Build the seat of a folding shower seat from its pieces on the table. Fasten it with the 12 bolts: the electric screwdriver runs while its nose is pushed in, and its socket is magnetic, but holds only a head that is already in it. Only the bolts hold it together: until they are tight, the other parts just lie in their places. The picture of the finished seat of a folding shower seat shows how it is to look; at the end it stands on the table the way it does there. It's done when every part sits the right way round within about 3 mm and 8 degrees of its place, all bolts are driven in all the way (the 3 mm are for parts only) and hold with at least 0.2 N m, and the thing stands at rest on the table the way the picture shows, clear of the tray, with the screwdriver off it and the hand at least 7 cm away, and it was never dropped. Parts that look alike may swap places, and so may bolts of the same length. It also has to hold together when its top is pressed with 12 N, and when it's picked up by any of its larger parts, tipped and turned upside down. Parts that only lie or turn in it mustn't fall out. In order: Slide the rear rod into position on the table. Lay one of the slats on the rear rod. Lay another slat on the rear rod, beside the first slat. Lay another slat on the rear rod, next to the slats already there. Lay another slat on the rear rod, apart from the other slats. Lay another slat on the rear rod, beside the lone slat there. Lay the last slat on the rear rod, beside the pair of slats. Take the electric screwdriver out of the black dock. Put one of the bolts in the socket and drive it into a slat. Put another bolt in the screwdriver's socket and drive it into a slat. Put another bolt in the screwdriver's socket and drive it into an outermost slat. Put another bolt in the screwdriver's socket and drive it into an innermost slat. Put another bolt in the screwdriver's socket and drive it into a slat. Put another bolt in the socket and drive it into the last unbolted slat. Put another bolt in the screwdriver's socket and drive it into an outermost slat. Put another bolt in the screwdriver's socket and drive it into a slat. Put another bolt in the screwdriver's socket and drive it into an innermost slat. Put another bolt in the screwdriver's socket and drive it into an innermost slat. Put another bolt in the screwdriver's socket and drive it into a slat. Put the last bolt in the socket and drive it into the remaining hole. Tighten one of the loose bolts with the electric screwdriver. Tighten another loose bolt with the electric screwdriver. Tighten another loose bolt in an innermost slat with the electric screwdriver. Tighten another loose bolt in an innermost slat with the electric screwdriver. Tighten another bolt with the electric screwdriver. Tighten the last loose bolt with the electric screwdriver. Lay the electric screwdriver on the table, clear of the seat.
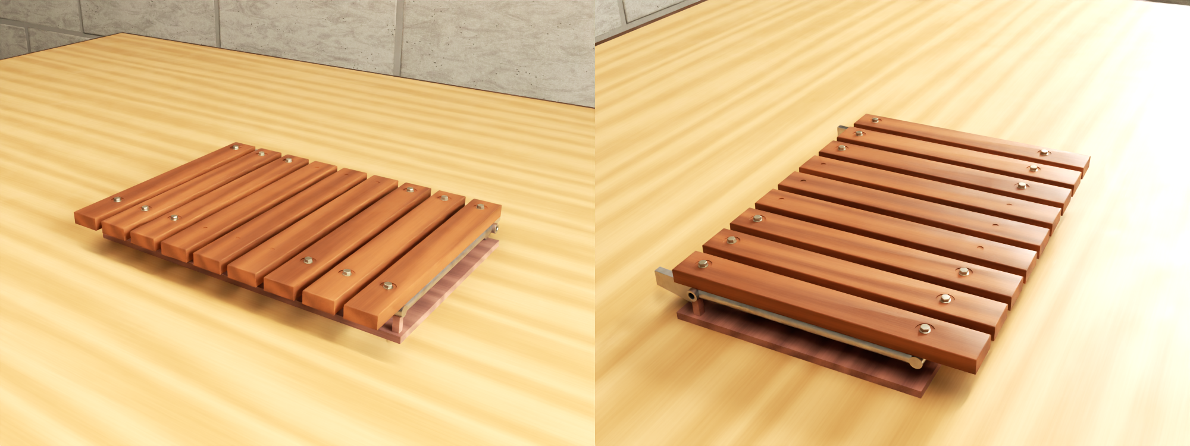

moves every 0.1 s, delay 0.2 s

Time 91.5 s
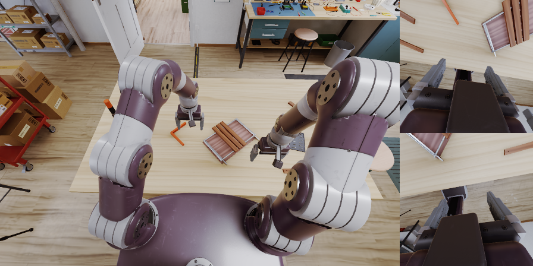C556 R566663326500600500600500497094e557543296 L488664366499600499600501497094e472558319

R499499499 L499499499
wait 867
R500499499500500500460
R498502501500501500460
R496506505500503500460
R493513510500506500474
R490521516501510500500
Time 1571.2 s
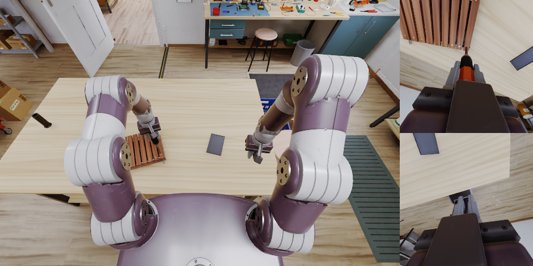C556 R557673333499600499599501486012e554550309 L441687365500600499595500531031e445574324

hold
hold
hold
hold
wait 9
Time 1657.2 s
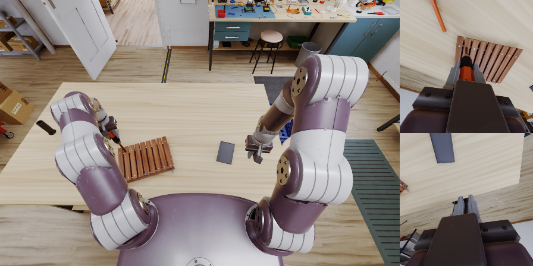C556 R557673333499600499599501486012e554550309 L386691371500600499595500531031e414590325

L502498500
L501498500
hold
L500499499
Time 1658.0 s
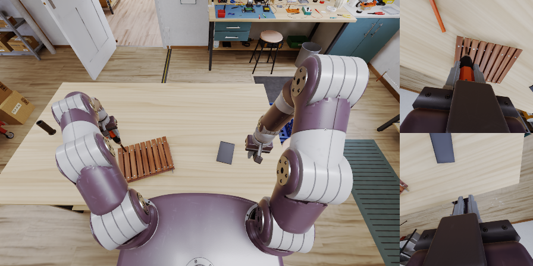C556 R557673333499600499599501486012e554550309 L386692371500600499595500531031e414591325

hold
L500501499
hold
L500501499
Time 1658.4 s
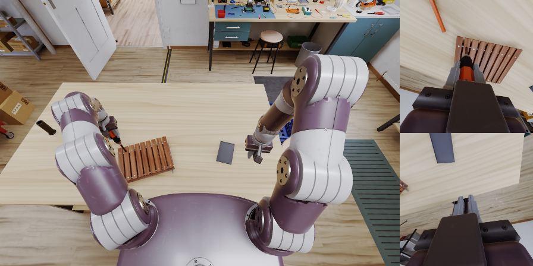C556 R557673333499600499599501486012e554550309 L386692371501600499595500531031e414591325

L500502499
hold
hold
L501501499
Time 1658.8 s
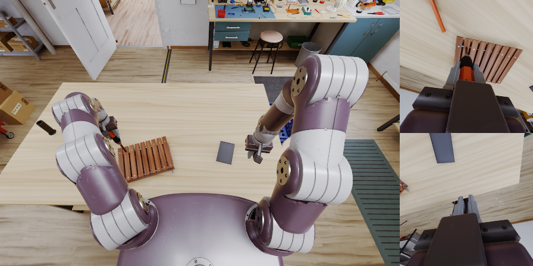C556 R557673333499600499599501486012e554550309 L386692371500600499595500531031e414592326

hold
L501501498
hold
L501501499
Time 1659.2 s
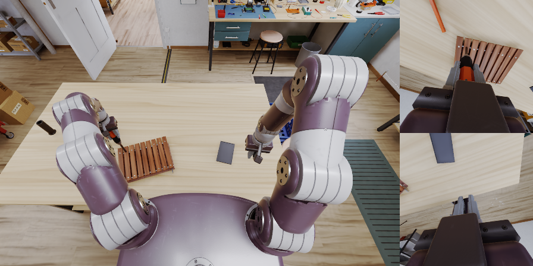C556 R557673333499600499599501486012e554550309 L386693371500600499595500531031e414592325

hold
L501502499
hold
hold
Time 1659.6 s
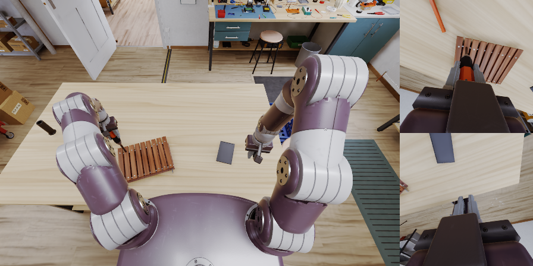C556 R557673333499600499599501486012e554550309 L386693371500600499595500531031e414592326

hold
L501502499
hold
hold
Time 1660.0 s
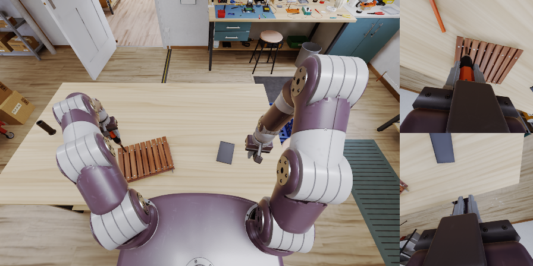C556 R557673333499600499599501486012e554550309 L386693371500600499595500531031e414592326

L501502498
hold
L500502499
hold
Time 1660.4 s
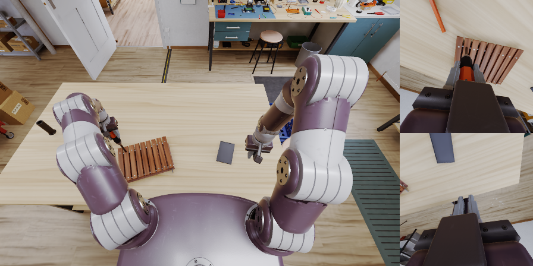C556 R557673333499600499599501486012e554550309 L386693371500600499595500532031e414592326

L501503499
hold
hold
hold
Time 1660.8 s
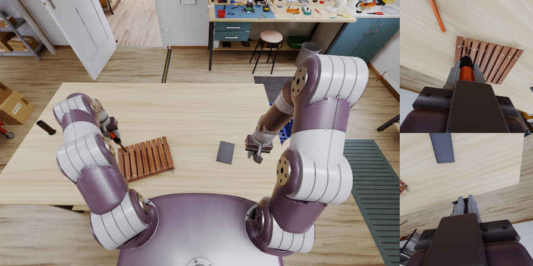C556 R557673333499600499599501486012e554550309 L386693371500600498595500531031e414592326

hold
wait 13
L500501498
hold
L501500499
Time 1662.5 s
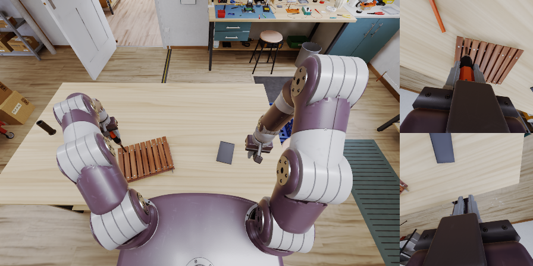C556 R557673333499600499599501486012e554550309 L386693371500600499595500531031e414592326

L501498499
L500496499
L498495499
L494492499
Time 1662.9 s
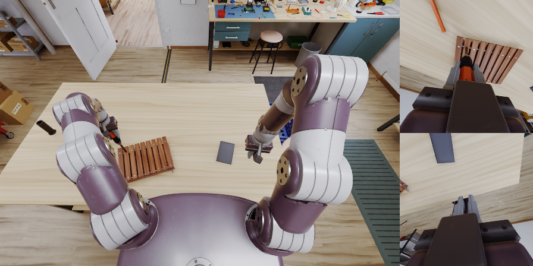C556 R557673333499600499599501486012e554550309 L386693371500600499595500531031e414591325

L489488498
L485488498
L486492497
L488494498
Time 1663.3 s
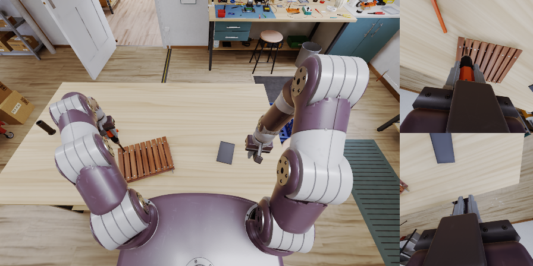C556 R557673333499600499599500486012e554550308 L383691371501600499595499531031e413591324

L491495499
L496497499
hold
hold
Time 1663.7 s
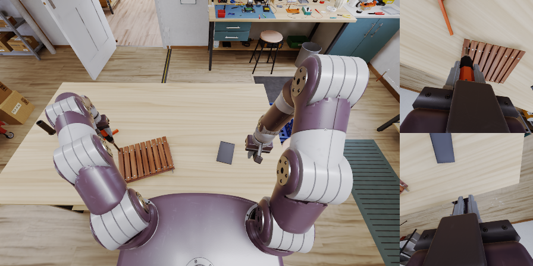C556 R557673333499600499599501486012e554550309 L377689370501600498595500531031e410592323

hold
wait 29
L501498498
L502499496
L502500495
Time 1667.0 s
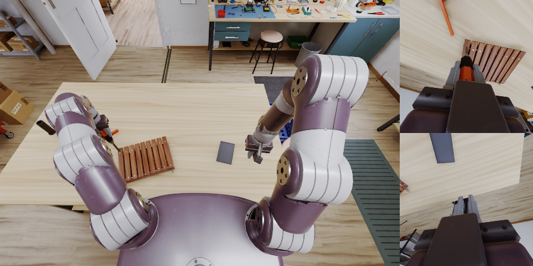C556 R557673333499600499599501486012e554550309 L377689370501600499595500531031e410592323

L502502494
L503502495
L502501497
L502500498
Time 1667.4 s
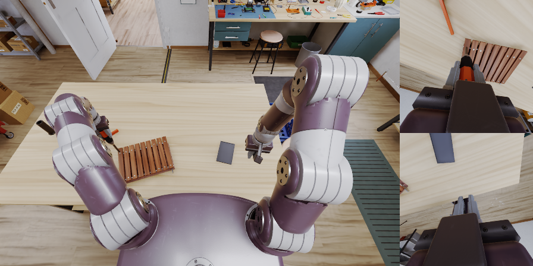C556 R557673333499600499599501486012e554550309 L377690369501600499595500531031e410592323

L501500499
hold
L501498500
hold
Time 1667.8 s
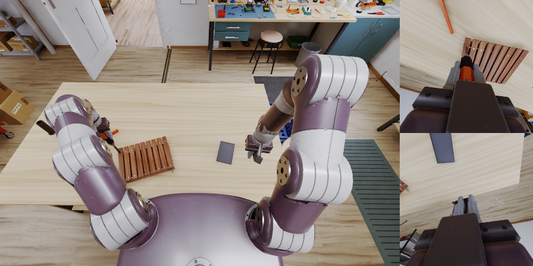C556 R557673333499600499599501486012e554550309 L378691368501600499595500531031e410593323

L500498499
L500497498
L500497497
L501498497
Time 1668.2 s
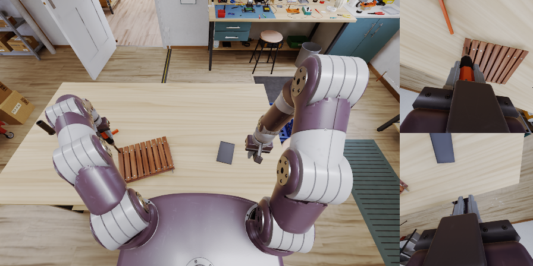C556 R557673333499600499599501486012e554550309 L378691369501600499595500531031e410593323

L502498498
L503497499
L503497499
hold
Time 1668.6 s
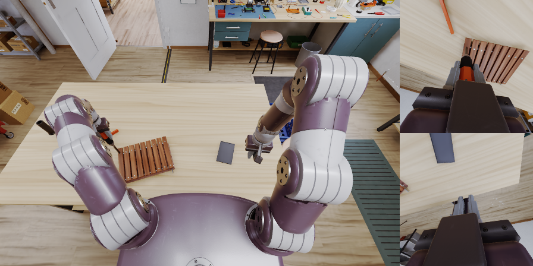C556 R557673333499600499599501486012e554550309 L378691368501600499595500531031e410592323

L501498500
hold
L501498500
L501499499
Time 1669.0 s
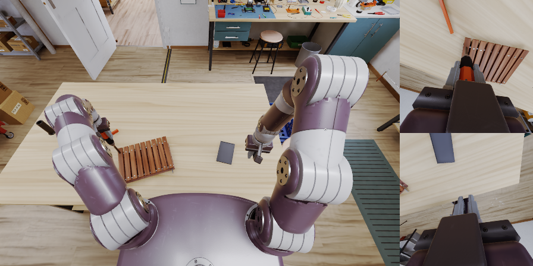C556 R557673333499600499599501486012e554550309 L378691368501600499595500531031e410592323

L501500498
hold
L501501498
hold
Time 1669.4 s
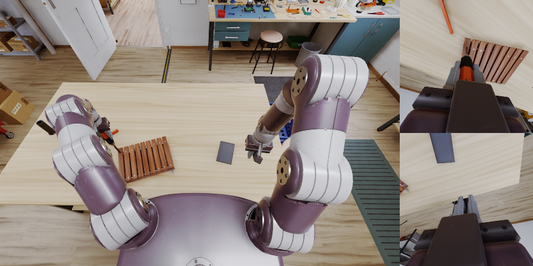C556 R557673333499600499599501486012e554550309 L378691369501600499595500531031e410593323

L500502499
hold
L501502498
hold
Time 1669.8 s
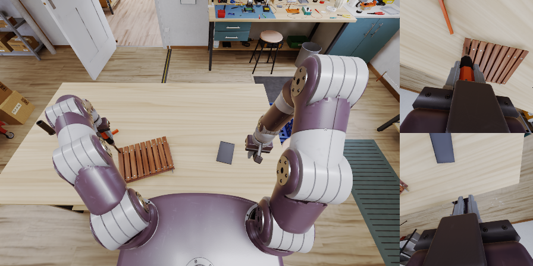C556 R557673333499600499599501486012e554550309 L378692369501600499595500531031e409593324

L501502498
hold
L501501499
L501502498
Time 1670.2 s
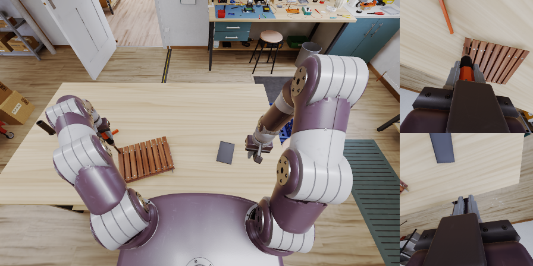C556 R557673333499600499599501486012e554550309 L378692369500600499595500531031e409593324

hold
hold
L500502499
hold
